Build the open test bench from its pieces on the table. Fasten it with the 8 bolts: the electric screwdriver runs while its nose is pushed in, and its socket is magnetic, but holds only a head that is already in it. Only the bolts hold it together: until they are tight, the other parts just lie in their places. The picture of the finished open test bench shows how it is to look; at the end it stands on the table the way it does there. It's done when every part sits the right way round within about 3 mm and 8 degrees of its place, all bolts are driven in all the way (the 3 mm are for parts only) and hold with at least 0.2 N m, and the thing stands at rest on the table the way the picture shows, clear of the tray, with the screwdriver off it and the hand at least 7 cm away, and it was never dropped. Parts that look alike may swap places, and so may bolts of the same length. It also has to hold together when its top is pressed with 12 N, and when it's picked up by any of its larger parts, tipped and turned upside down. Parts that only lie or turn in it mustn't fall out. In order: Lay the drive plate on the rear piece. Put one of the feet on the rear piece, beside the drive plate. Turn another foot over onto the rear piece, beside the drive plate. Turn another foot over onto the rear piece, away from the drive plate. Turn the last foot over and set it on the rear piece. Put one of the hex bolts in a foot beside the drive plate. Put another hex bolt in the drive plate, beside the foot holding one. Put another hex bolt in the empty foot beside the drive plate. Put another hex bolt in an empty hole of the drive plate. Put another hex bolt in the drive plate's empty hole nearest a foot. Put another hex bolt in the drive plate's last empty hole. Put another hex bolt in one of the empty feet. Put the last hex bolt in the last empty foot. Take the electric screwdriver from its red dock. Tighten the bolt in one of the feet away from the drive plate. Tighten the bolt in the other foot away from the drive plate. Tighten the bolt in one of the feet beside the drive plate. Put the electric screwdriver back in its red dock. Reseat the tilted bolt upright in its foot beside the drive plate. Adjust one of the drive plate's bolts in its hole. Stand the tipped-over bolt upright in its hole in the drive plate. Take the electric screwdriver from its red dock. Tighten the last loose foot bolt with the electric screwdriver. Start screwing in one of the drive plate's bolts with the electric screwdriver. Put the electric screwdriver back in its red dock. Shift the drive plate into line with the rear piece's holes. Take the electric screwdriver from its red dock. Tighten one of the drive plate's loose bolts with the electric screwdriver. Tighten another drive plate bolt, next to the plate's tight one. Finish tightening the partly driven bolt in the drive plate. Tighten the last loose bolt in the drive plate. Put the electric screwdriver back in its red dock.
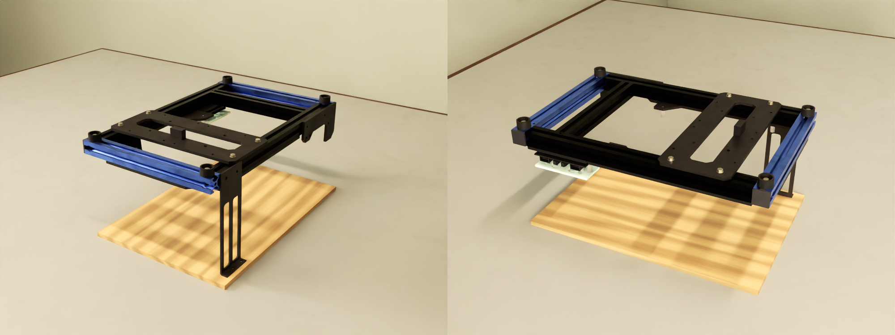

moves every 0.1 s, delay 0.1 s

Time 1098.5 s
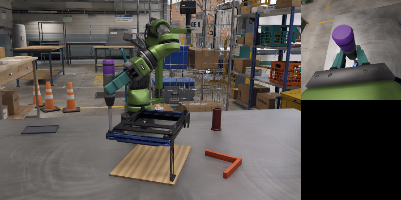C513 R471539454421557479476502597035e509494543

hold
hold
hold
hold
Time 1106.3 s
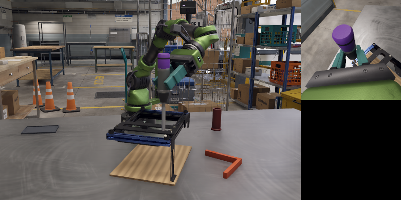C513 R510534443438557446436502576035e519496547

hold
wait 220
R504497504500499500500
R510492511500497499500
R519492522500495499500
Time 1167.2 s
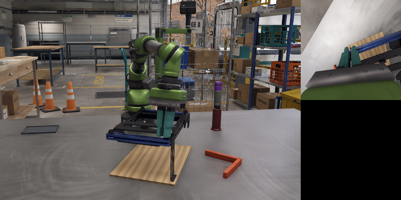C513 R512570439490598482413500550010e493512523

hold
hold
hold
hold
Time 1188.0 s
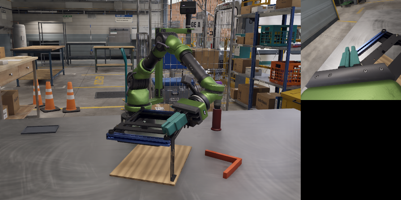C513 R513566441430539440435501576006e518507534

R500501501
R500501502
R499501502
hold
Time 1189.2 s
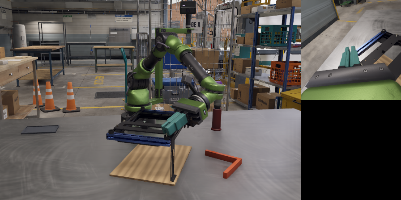C513 R514566442430539440435500576006e519507534

R500502500
hold
hold
hold
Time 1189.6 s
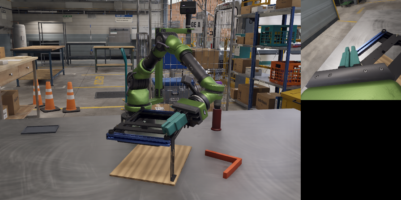C513 R514566442430539440435500576006e518507534

hold
hold
hold
hold
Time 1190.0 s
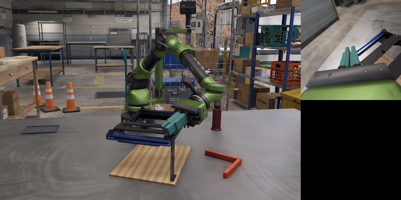C513 R514566442430539440435500576006e518507535

hold
hold
hold
hold
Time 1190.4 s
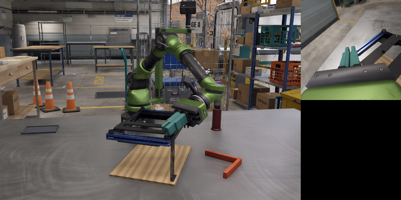C513 R514566442430539440435500576006e518507535

hold
hold
R500500500
R500498500
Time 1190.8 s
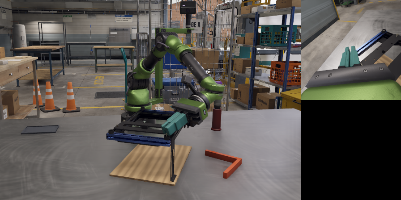C513 R514566442430539440435500576006e518507535

R501494499
R503491497
R506493493
R508496490
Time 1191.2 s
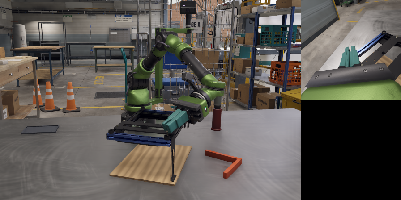C513 R515564441430539440435500576006e518506535

R508498491
R506498492
R505499494
R504500496
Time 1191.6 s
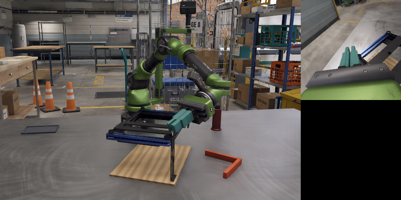C513 R518563437430539440435500576006e520510533

R502500497
R501500497
hold
hold
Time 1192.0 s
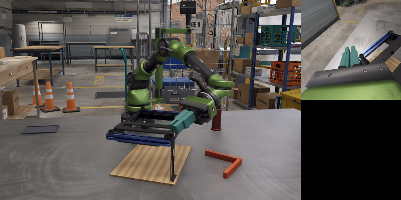C513 R519563435430539440435500576006e521512532

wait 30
R499500501
R498500501
R497500503
R496500505
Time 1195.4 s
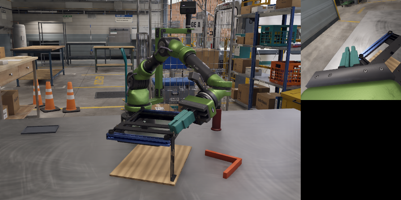C513 R518563436430539440435500576006e521512532

R495501506
R494501506
R494501507
R494501507
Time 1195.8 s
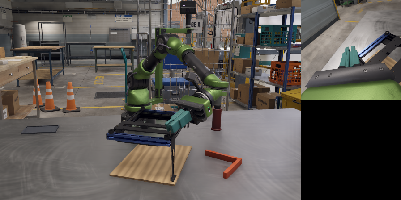C513 R516563439430539440435500576006e520509534

R495503506
R496504506
R498504504
R500504502
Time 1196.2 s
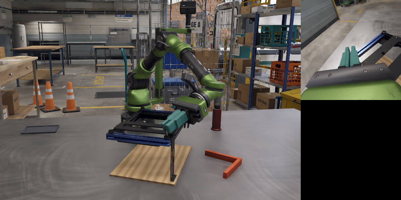C513 R514565441430539440435500576006e519506535

R500504500
R500503500
hold
R500501500
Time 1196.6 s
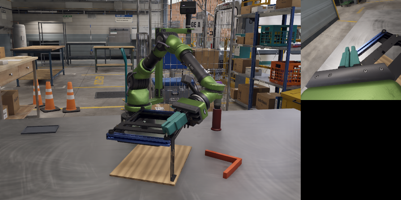C513 R514566441430539440435500576006e519507535

hold
hold
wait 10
R500501499
hold
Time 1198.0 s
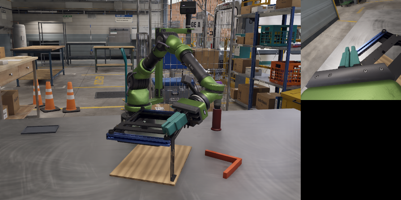C513 R514566441430539440435500576006e519507535

R500501500
hold
hold
hold
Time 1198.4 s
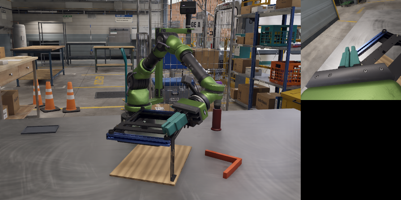C513 R514566441430539440435500576006e519507535

hold
hold
hold
hold
hold
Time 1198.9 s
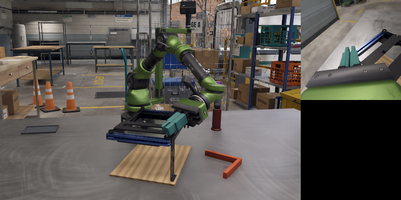C513 R514566441430539440435500576006e519507535

hold
hold
hold
hold
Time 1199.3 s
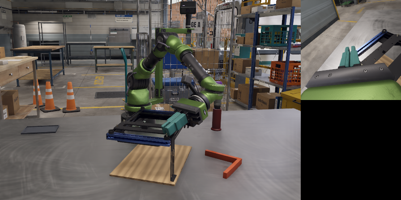C513 R514566441430539440435500576006e519507535

hold
R501501501
hold
R502501501
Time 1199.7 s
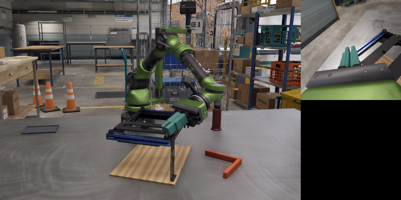C513 R514566441430539440435500576006e519507535

R502501502
R501501502
R499501502
R498501501
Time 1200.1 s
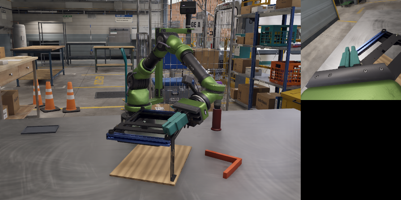C513 R514566442430539440435500576006e519507535

R497501500
R497501499
R498501498
R499501498
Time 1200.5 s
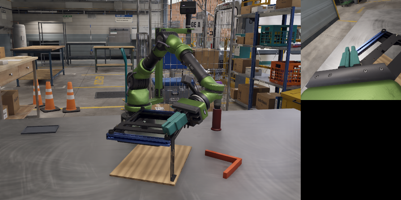C513 R514566442430539440435500576006e519506535

R500501498
R501501499
Re497501498
R500501500
